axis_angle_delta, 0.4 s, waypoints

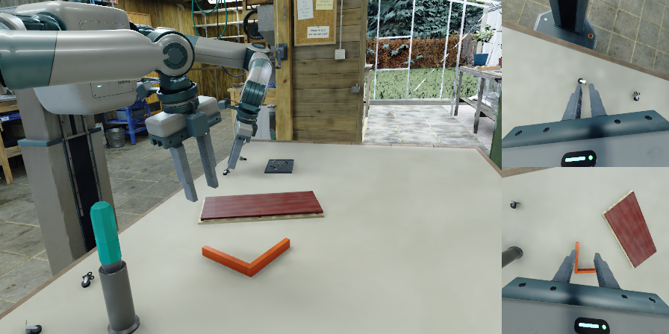R 566 -320 912, 3 21 -98, 40 89 20, 44. L 417 183 800, -38 7 -92, -38 90 22, 18. Base. Camera 882 -897 1156, -33 89 -30, 94 33 -5

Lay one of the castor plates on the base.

right position: 0.0 0.0 0.0
left position: -0.6 0.3 -1.7; rotation: 0.07 0.16 0.98 0.9; gripper: 0.9
base: 0.0 0.0 0.0
